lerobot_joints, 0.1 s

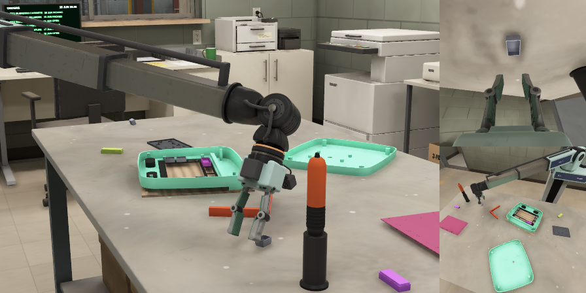R joints 53 81 275 275 -29 -87 103, 553 -847 45, -42 -21 -88, 45 -89 0, 37. Torso joints 675. Base. Camera 70 -1856 473, 38 89 -23, 92 -40 -1
{"j1.pos": 53.0, "j2.pos": 80.8, "j3.pos": 275.2, "j4.pos": 275.1, "j5.pos": -28.7, "j6.pos": -86.7, "j7.pos": 103.1, "grip.pos": 38, "t1.pos": 675.0, "forward.pos": 0.0, "left.pos": 0.0, "turn_left.pos": 0.0}

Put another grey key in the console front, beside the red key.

{"j1.pos": 53.3, "j2.pos": 80.2, "j3.pos": 275.5, "j4.pos": 275.3, "j5.pos": -28.5, "j6.pos": -85.9, "j7.pos": 103.1, "grip.pos": 35, "t1.pos": 675.0, "forward.pos": 0.0, "left.pos": 0.0, "turn_left.pos": 0.0}
